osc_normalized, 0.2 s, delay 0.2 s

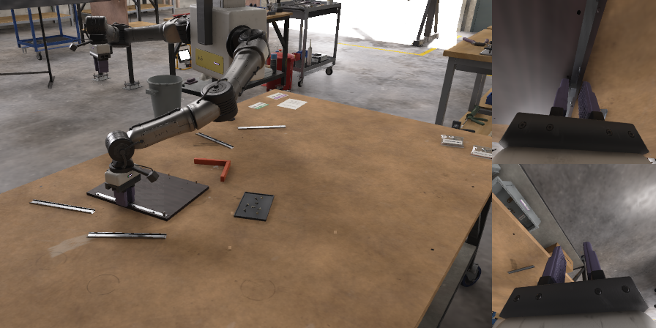R 430 -289 249, 1 1 -100, 0 -100 -1, 32. L 648 399 23, 1 0 -100, 90 43 0, 20. Base. Camera 1074 1548 705, -55 -72 -43, -80 60 2

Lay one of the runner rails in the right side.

[0.000, 0.000, 0.000, 0.000, 0.000, 0.000, 0.32, -0.008, -0.006, 0.120, 0.000, 0.000, 0.000, 0.58, 0.000, 0.000, 0.000]
